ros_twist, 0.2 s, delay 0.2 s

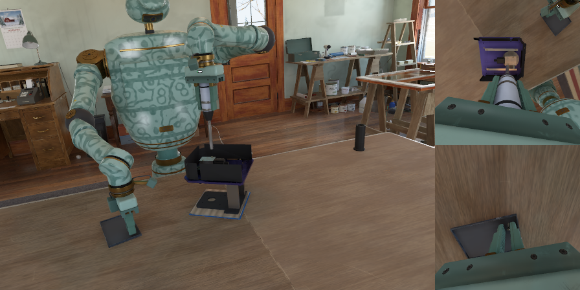R 582 -178 22, 0 0 -100, 97 23 0, 12. L 495 110 332, 2 -2 -100, -70 -71 0, 36. Base. Camera 1404 -89 537, -91 22 -34, 27 96 -9

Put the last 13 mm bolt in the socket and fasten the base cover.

right_twist: {linear: {x: 0.003, y: 0.007, z: 0.005}, angular: {x: 0.00, y: 0.00, z: 0.00}}
right_gripper: {position: 0.013}
left_twist: {linear: {x: 0.000, y: 0.000, z: 0.000}, angular: {x: 0.00, y: 0.00, z: 0.00}}
left_gripper: {position: 0.026}
cmd_vel: {linear: {x: 0.000, y: 0.000}, angular: {z: 0.00}}
